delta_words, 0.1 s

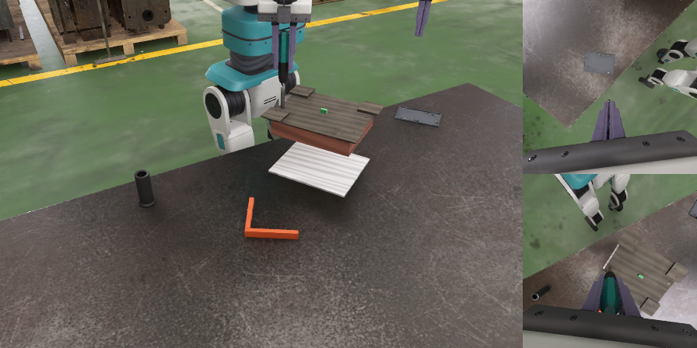R 57 485 1149, 0 100 0, 99 0 -11, 27. L 539 540 1556, 0 100 1, -99 0 16, 2. Base. Camera 802, 0 59 81, 100 0 0

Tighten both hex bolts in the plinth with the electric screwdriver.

R away 1 tipaway 1 cw 14 close 10 L right 0 close 2 B500500500
